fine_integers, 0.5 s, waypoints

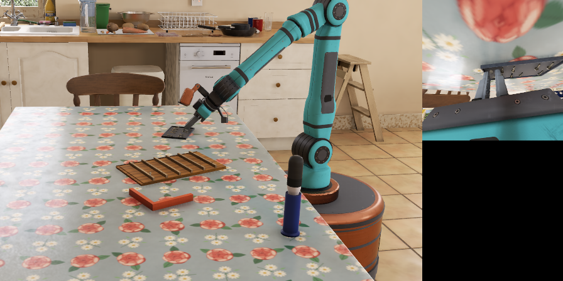R 563 -242 780, 35 -58 -74, 79 60 -11, 12. Base. Camera 1954 1412 1395, -65 -70 -30, -74 67 3
56280,-24153,77962,10477,22382,-5436,1242,0,0,0

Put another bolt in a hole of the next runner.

56270,-24059,77846,10468,22378,-5449,1022,-7,-16,-3
